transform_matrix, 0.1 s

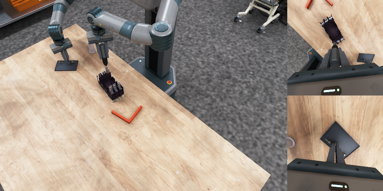R 641 -173 19, 0 0 -100, 99 -15 0, 5. L 537 158 227, -1 -2 -100, 86 -50 0, 29. Base. Camera 1005 968 1083, -41 -42 -81, -72 70 0
right matrix: 0.146 0.989 -0.003 0.641 0.989 -0.146 -0.005 -0.173 -0.005 -0.002 -1.000 0.019; gripper: 0.005
left matrix: 0.504 0.864 -0.008 0.537 0.864 -0.504 -0.015 0.158 -0.017 0.001 -1.000 0.227; gripper: 0.029
base: 0.000 0.000 0.000

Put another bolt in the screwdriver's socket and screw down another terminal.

right gripper: 0.000
left matrix: 0.503 0.864 -0.008 0.536 0.864 -0.503 -0.015 0.158 -0.017 0.001 -1.000 0.222; gripper: 0.000
